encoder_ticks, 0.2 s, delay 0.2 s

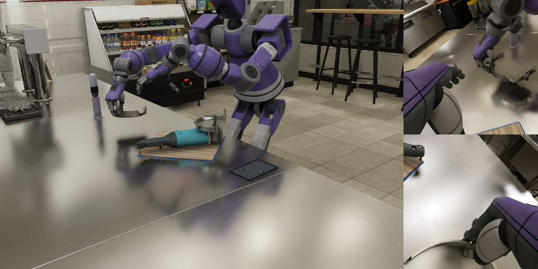R joints 92 52 -65 84 66 -59 15, 614 -272 88, -9 -1 -100, 96 27 -9, 0, tips 14 39 124, 23 49 125, 6 51 125, -10 43 56. L joints 93 10 -39 76 67 -86 -6, 579 -43 214, -20 -15 -97, -56 83 -2, 96, tips 14 31 112, 21 -124 111, 4 -124 113, -13 -122 111. Torso joints 382. Base. Camera 1616 1043 572, -72 -60 -34, -63 77 -2
3098,2644,1307,3006,2804,1372,2215,0,14,39,124,23,49,125,6,51,125,-10,43,56,3110,2167,1604,2913,2816,1066,1985,96,14,31,112,21,-124,111,4,-124,113,-13,-122,111,382,0,0,2048

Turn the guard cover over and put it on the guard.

3188,2497,1266,2910,2797,1088,2517,0,20,79,100,17,28,114,4,32,113,-10,43,56,3119,2135,1628,2842,2798,1059,2175,96,15,32,111,21,-125,111,4,-125,112,-13,-126,109,383,0,0,2048
